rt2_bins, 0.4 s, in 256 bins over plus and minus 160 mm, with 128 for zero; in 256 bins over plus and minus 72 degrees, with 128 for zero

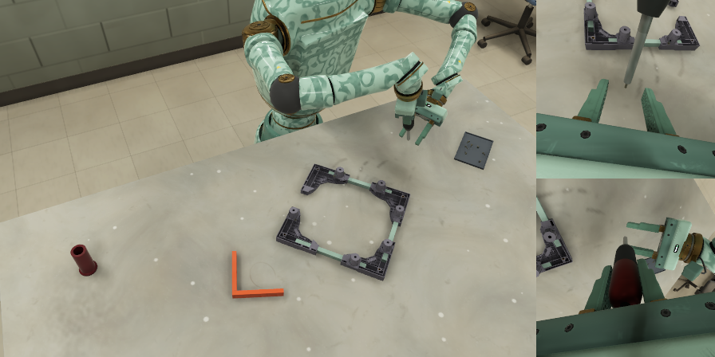R 515 -46 248, -6 42 -91, -49 78 39, 32. L 499 34 101, 14 -78 -61, -98 -17 0, 46. Base. Camera 1024 -966 1086, -51 42 -75, 63 78 0

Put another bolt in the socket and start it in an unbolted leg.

0 128 127 130 128 128 128 255 128 130 130 128 128 128 149 128 128 128
